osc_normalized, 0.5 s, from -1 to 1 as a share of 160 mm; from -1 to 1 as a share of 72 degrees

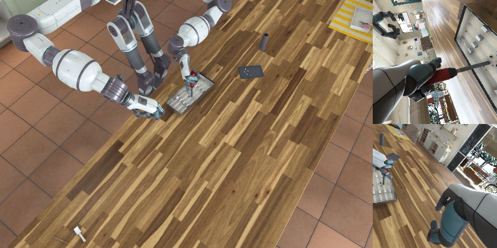R 558 -581 284, 0 0 -100, 86 51 0, 17, tips 25 32 133, 26 85 135, 9 55 93. L 599 -182 174, 88 28 -38, -32 95 -5, 0, tips 84 -118 98, 31 -41 84, 7 -41 72. Base. Camera 1125 -1093 1469, -30 42 -86, 82 58 0

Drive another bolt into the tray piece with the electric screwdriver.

[0.000, 0.000, 0.000, 0.000, 0.000, 0.000, 0.71, 0.000, 0.000, 0.000, 0.000, 0.000, 0.000, 0.000, 0.000, 0.000, 0.003, -0.005, -0.010, 0.000, 0.000, 0.000, 1.00, 0.000, 0.000, 0.000, 0.000, 0.000, 0.000, 0.000, 0.000, 0.000, 0.000, 0.000, 0.000]
